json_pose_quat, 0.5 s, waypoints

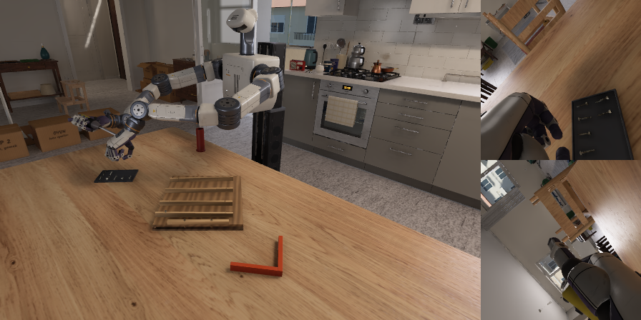R 835 -150 227, 56 33 76, 80 5 -60, 0, tips 68 94 79, 22 51 90, 5 45 85, -11 42 81, -29 47 76. L 741 123 79, 0 0 -100, -99 12 0, 3, tips 18 -34 107, 18 -60 108, 6 -44 74, -10 -40 66, -21 -39 59. Base. Camera 928 1203 564, -52 -74 -43, -82 57 1
{"right": {"position": [0.835, -0.150, 0.227], "rotation": [0.715, -0.325, 0.114, -0.608], "gripper": 0.000, "thumb": [0.068, 0.094, 0.079], "index": [0.022, 0.051, 0.090], "middle": [0.005, 0.045, 0.085], "ring": [-0.011, 0.042, 0.081], "little": [-0.029, 0.047, 0.076]}, "left": {"position": [0.741, 0.123, 0.079], "rotation": [0.000, 0.664, -0.748, -0.001], "gripper": 0.003, "thumb": [0.018, -0.034, 0.107], "index": [0.018, -0.060, 0.108], "middle": [0.006, -0.044, 0.074], "ring": [-0.010, -0.040, 0.066], "little": [-0.021, -0.039, 0.059]}, "base": [0.000, 0.000, 0.000]}

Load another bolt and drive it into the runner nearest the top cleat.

{"right": {"position": [0.835, -0.150, 0.170], "rotation": [0.712, -0.327, 0.118, -0.610], "thumb": [0.065, 0.095, 0.081], "index": [0.022, 0.050, 0.086], "middle": [0.005, 0.045, 0.079], "ring": [-0.011, 0.041, 0.075], "little": [-0.029, 0.047, 0.075]}, "left": {"index": [0.019, -0.060, 0.108], "middle": [0.006, -0.043, 0.074], "little": [-0.021, -0.039, 0.060]}}
